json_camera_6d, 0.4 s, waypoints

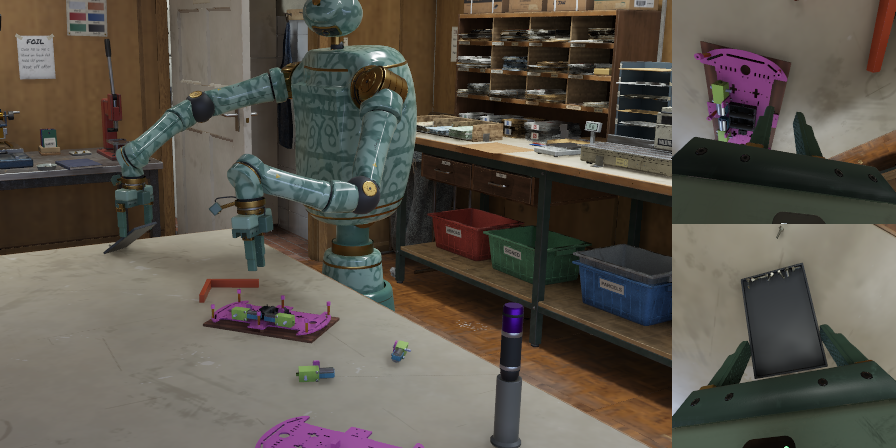R -575 14 2356, -1 97 23, 46 -20 86, 96. L -183 91 1889, 7 98 20, 39 -22 90, 28. Base. Camera 626, 1 -97 -23
{"right": {"position": [-0.575, 0.014, 2.356], "rotation": [-0.887, -0.112, 0.449, 0.462, -0.201, 0.863], "gripper": 0.096}, "left": {"position": [-0.183, 0.091, 1.889], "rotation": [-0.918, -0.013, 0.397, 0.390, -0.216, 0.895], "gripper": 0.028}, "base": [0.000, 0.000, 0.000]}

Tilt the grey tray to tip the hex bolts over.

{"right": {"position": [-0.575, 0.012, 2.355], "rotation": [-0.887, -0.107, 0.449, 0.461, -0.197, 0.865], "gripper": 0.086}, "left": {"position": [-0.183, 0.091, 1.889], "rotation": [-0.919, -0.014, 0.395, 0.388, -0.211, 0.897], "gripper": 0.028}, "base": [0.000, 0.000, 0.000]}
